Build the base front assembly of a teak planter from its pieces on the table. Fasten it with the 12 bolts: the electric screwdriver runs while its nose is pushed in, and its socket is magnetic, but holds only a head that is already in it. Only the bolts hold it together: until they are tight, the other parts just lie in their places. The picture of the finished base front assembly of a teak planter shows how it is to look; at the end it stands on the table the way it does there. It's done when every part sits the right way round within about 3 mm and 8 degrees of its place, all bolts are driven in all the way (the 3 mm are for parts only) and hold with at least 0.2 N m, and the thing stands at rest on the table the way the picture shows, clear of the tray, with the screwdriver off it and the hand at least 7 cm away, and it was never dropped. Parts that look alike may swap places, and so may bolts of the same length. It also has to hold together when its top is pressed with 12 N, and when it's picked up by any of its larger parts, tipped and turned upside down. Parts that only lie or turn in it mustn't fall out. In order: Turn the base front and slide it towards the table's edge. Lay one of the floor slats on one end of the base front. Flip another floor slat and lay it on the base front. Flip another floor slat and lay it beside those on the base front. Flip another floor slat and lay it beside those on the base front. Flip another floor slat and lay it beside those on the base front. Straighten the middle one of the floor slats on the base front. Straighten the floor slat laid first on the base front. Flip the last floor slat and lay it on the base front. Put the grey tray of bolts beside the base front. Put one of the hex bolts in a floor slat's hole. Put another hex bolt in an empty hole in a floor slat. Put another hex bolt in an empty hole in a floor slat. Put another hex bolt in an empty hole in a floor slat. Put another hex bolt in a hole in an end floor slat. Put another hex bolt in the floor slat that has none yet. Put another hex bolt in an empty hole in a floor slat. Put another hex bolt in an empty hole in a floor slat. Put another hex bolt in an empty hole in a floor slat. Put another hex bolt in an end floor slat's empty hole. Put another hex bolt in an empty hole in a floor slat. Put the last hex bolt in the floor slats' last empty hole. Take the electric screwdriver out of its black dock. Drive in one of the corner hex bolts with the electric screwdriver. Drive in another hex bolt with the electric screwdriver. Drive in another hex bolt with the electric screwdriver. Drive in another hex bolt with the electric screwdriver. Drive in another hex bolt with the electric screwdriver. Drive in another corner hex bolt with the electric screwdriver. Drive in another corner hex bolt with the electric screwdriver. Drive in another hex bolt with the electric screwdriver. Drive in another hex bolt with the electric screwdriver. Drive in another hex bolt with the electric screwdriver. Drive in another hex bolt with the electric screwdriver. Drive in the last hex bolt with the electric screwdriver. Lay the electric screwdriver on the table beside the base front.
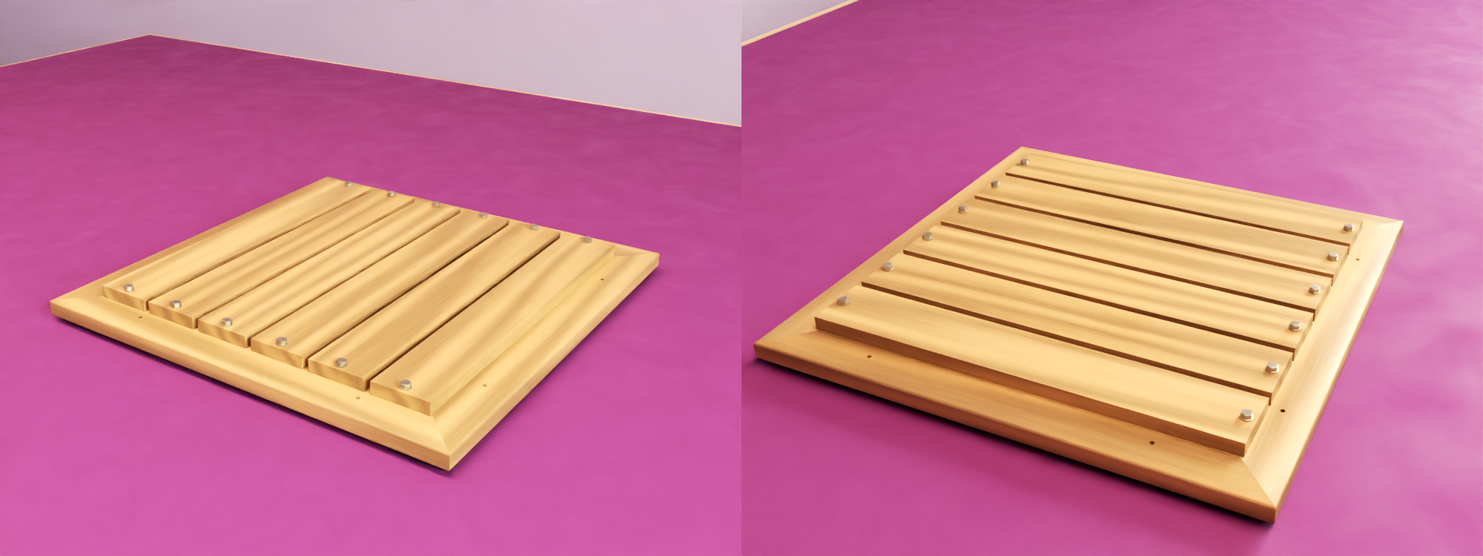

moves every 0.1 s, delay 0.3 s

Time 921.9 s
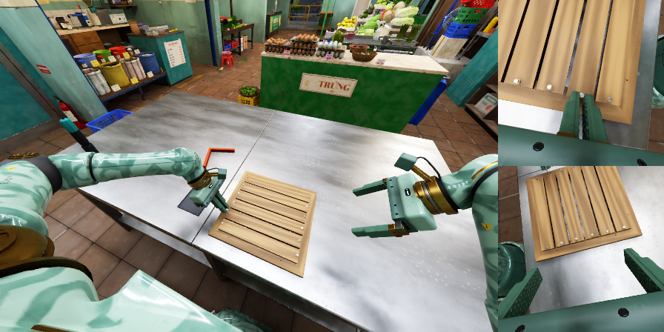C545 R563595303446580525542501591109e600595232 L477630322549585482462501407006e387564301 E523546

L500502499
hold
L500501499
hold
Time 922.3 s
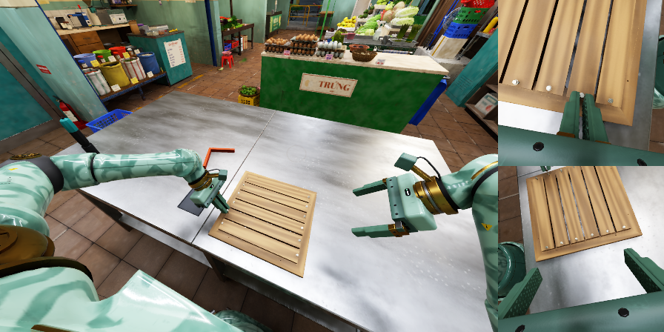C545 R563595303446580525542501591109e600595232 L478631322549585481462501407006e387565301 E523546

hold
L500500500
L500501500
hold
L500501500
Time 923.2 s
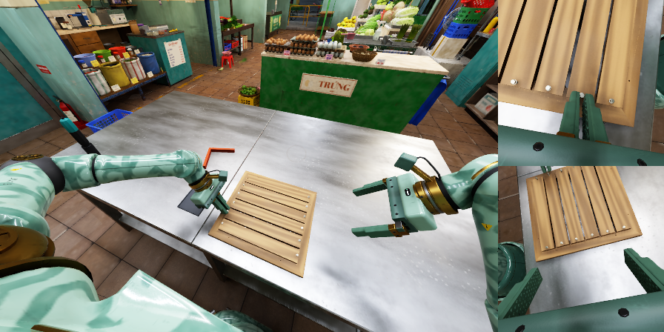C545 R563595303446580525542501591109e600595232 L478632322549585481462501407006e388565301 E523546

hold
hold
hold
hold
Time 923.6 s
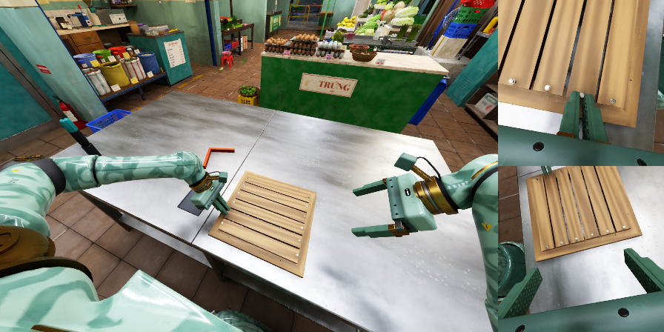C545 R563595303446580525542501591109e600595232 L478633322549585482463502407006e388566301 E523546

hold
hold
hold
hold
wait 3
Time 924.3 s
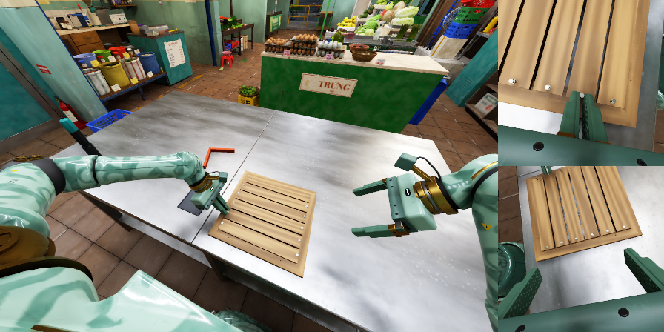C545 R563595303446580525542501591109e600595232 L478633322549585482463502407006e388566301 E523546

hold
hold
hold
hold
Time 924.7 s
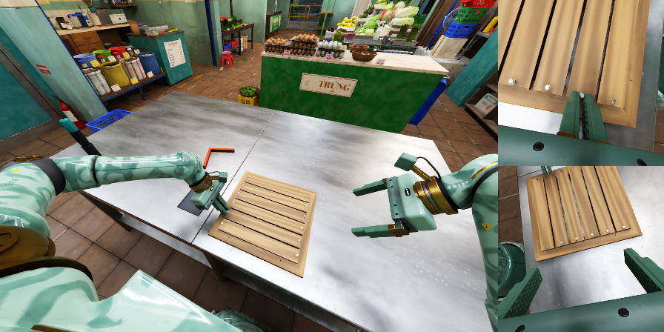C545 R563595303446580525542501591109e600595232 L478633322549585482463502407006e388566301 E523546

hold
hold
hold
hold
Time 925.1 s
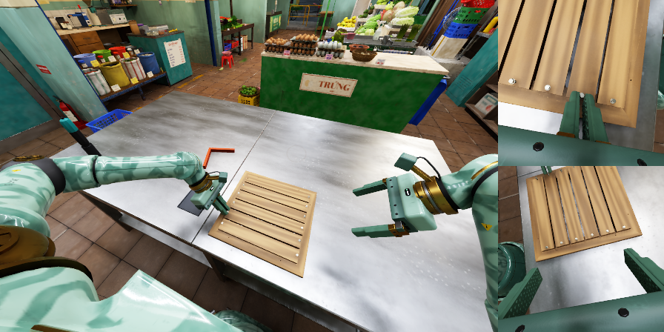C545 R563595303446580525542501591109e600595232 L478633322549585482463502407006e388566301 E523546

hold
hold
hold
hold
hold
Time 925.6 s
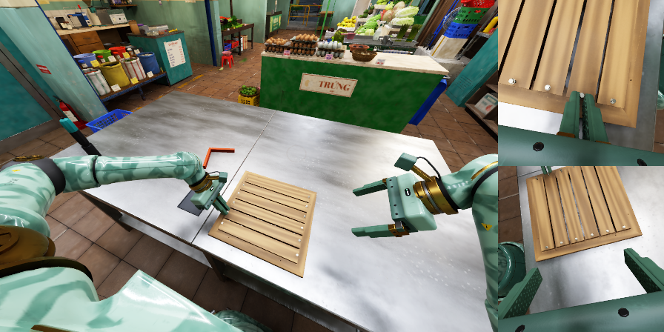C545 R563595303446580525542501591109e600595232 L478633322549585482463502407006e388566301 E523546

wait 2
L499500499500501500514
L499500499500501500504
hold
L500497500
L501494500
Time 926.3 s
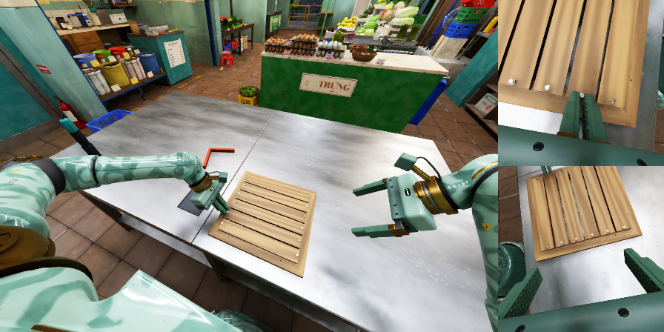C545 R563595303446580525542501591109e600595232 L477633322549585481462502408021e388566301 E523546

L500490500
L499485501500499500500
L497484503497495501500
L494487505493489501500
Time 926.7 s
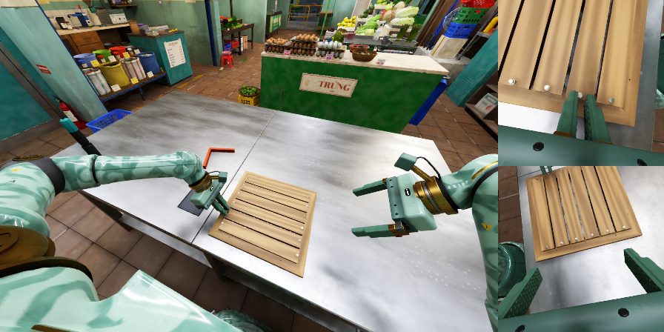C545 R563595303446580525542501591109e600595232 L478632322549585481462502408010e387565301 E523546

L491492509488482502500
L488497512484476503500
L487500514482472503500
L487500516481469503500
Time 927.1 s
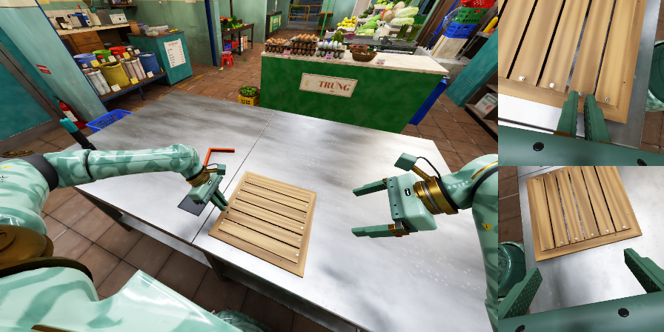C545 R563595303446580525542501591109e600595232 L475626324550585481473495404010e385562301 E523546

L487500515481469504500
L487501514481471504500
L486501514480472504500
L486501514479472504500
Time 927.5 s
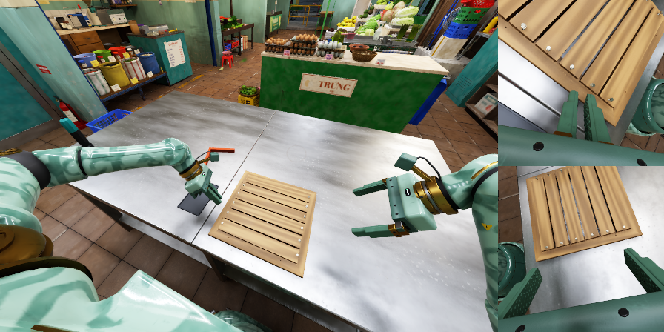C545 R563595303446580525542501591109e600595232 L470626330555582481515468406010e383560299 E523546

L485500514478471504500
L485500514479472503500
L485500514479473504500
L485500514478473504500
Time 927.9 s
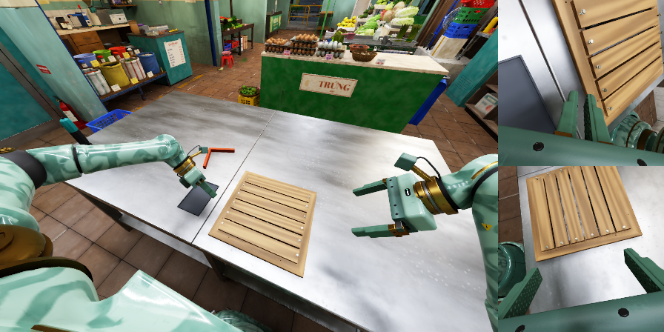C545 R563595303446580525542501591109e600595232 L463627336558579480552445434010e383559299 E523546

L485500515476472504500
L484501515475472504500
L485500515475473505500
L486500515477475504500
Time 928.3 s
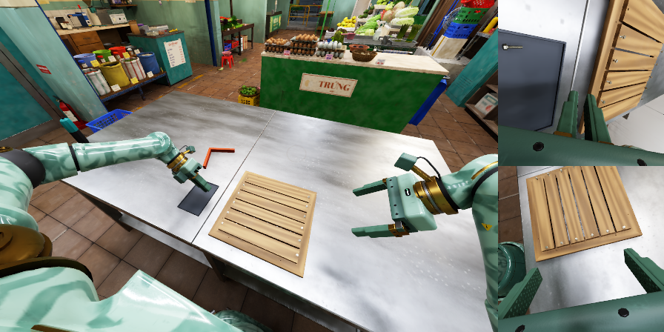C545 R563595303446580525542501591109e600595232 L456628342562575480573434481010e383559299 E523546

L487499515477475504500
L485500515475474505500e506498507
L485500514474475505500
L486499514475477504500e508507505
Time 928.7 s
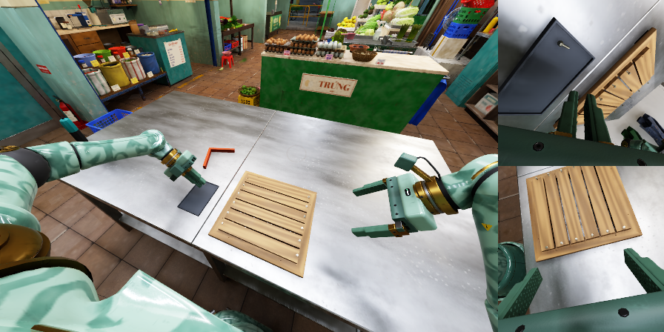C545 R563595303446580525542501591109e600595232 L449628348566571478574441533010e384559300 E523546

L487500514475477504500e509513503
L486501515474476505500e510515504
L487503513476478504500
L490507510481483503500
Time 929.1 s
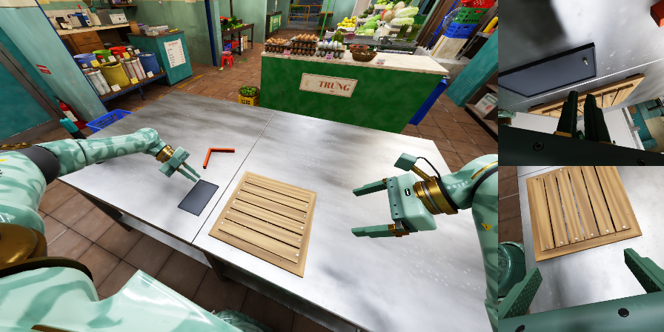C545 R563595303446580525542501591109e600595232 L443628353570567477557467575010e388562303 E523546

L493509506488489502500
L496511502494495501500e509513501
L498508500
L500505499
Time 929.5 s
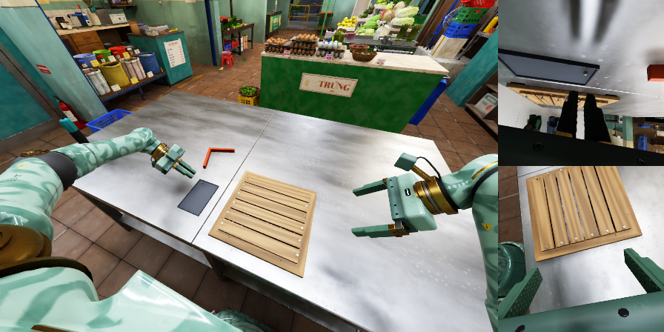C545 R563595303446580525542501591109e600595232 L438630358574563476533497594010e392567305 E523546

hold
hold
hold
hold
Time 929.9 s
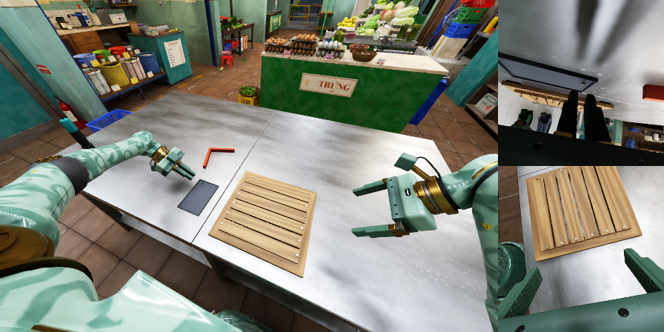C545 R563595303446580525542501591109e600595232 L437633358574562476531500595010e394569305 E523546

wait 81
L503500499
L507502499
L512506497500500501500e503509497
L516508496
L516508496e504512496
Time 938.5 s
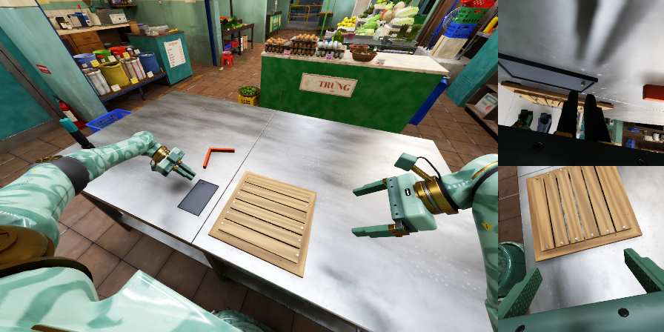C545 R563595303446580525542501591109e600595232 L438633358574563476531500595010e394570305 E523546

L514507496
L509506497
L505503498e502507497
L502501498
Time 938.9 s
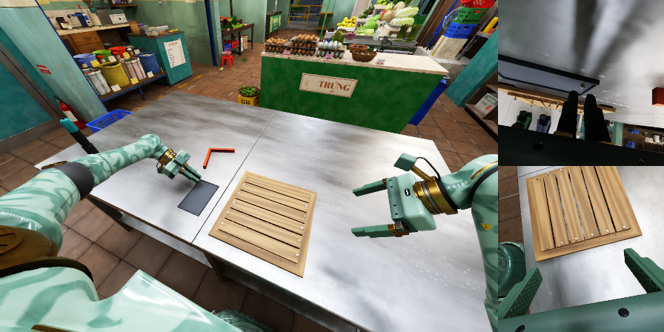C545 R563595303446580525542501591109e600595232 L445637357574563476531500595010e396575304 E523546

L501500497
L499499497e498503496
L499499496
L499500496
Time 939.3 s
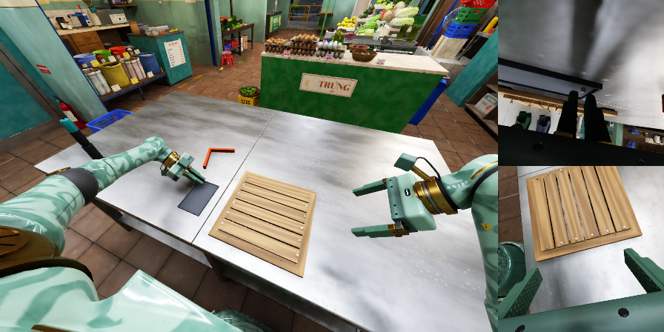C545 R563595303446580525542501591109e600595232 L447638356574563476531500595010e396576303 E523546

hold
L498499499
L496497500
L492494501500498500500
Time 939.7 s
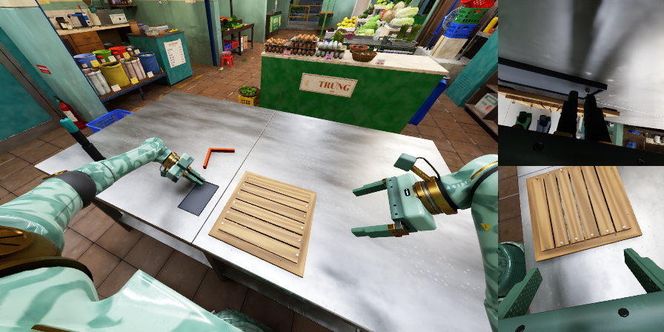C545 R563595303446580525542501591109e600595232 L446638355574563476531500595010e395577301 E523546

L488491503500496500500
L485489503500493500500
L484489503500491499500
L487493502500492500500
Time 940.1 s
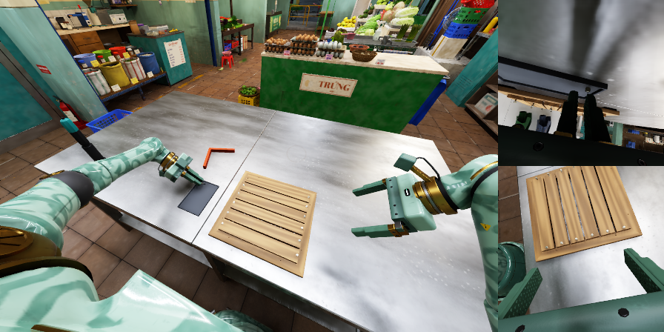C545 R563595303446580525542501591109e600595232 L444637355574563478529500596010e393576300 E523546

L492495502500495500500
L496497501
hold
hold
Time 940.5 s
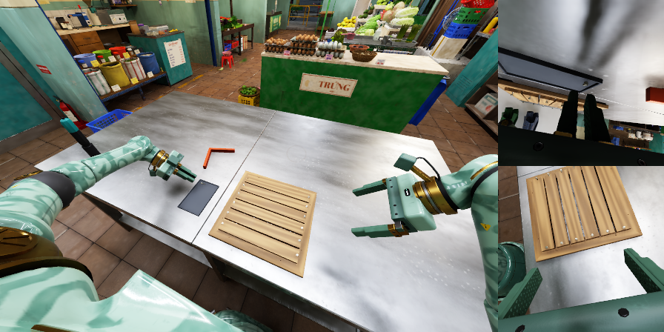C545 R563595303446580525542501591109e600595232 L438633356576563486518500598010e387572297 E523546

hold
hold
hold
L500500500
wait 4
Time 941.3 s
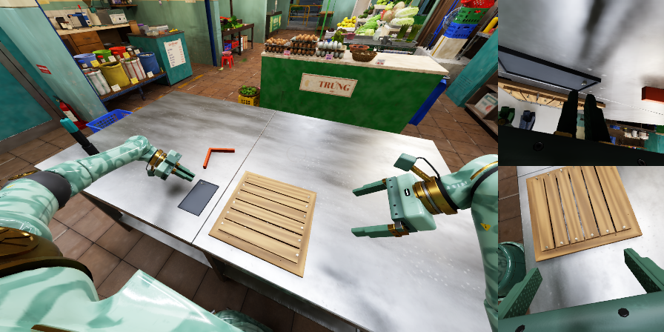C545 R563595303446580525542501591109e600595232 L438633356576563487517500599010e387572297 E523546

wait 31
L503501500500501500500
L507502500500503500500
L512506500500506500500
L515510500500508500500
L516511500500508500500
L513509499500505500500
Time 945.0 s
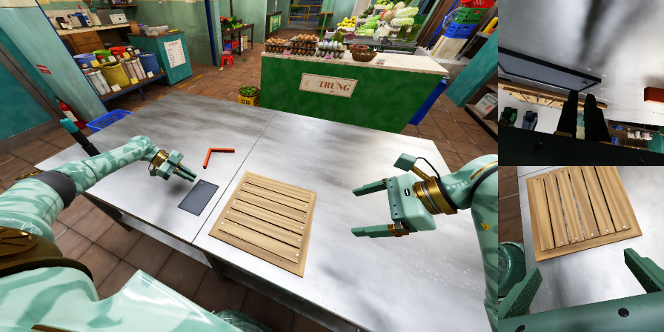C545 R563595303446580525542501591109e600595232 L440634357576563483522500598010e390574299 E523546

L509505498500503500500
L504503497
L501501497
L500500496
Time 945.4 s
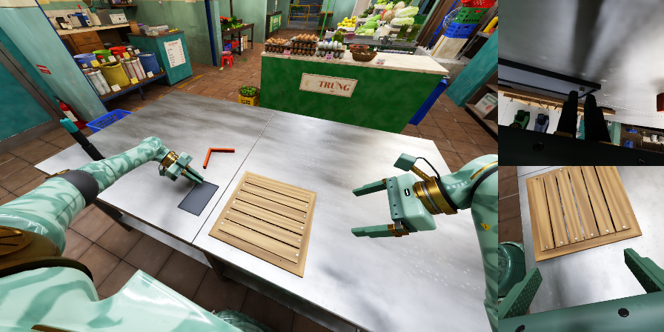C545 R563595303446580525542501591109e600595232 L446638356574563476530500595010e397578303 E523546

L499499497
L499499497
L498499498
L497498499
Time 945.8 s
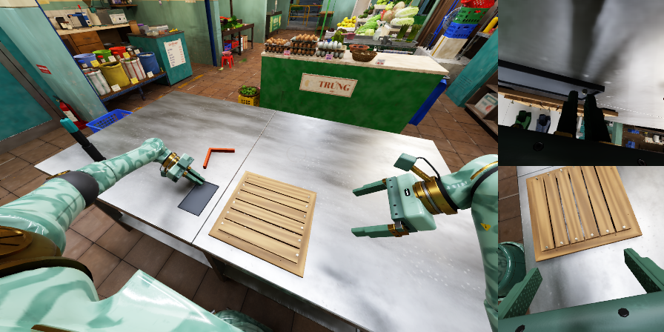C545 R563595303446580525542501591109e600595232 L446638355574563476530500595010e396578302 E523546

L495496500500499500500
L492493501500498500500
L488491503500496500500
L484489504500493500500
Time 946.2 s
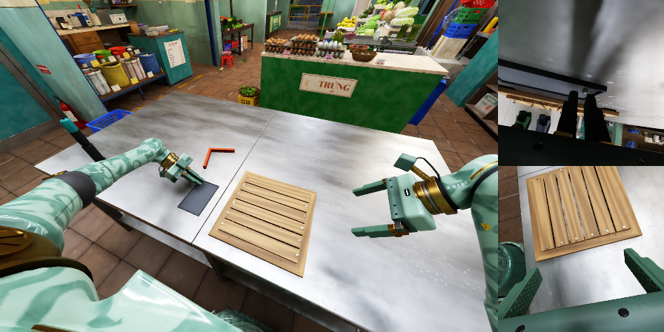C545 R563595303446580525542501591109e600595232 L445638355574563477530500596010e395577301 E523546

L485490504500493500500
L487492503500494500500
L493496502e495500495
L497499500
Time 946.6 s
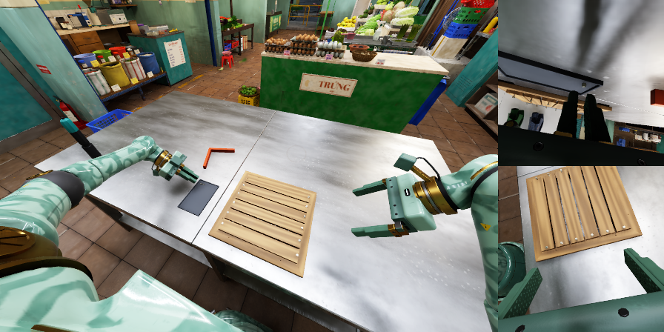C545 R563595303446580525542501591109e600595232 L439634356576563483522500598010e390574299 E523546

hold
hold
hold
hold
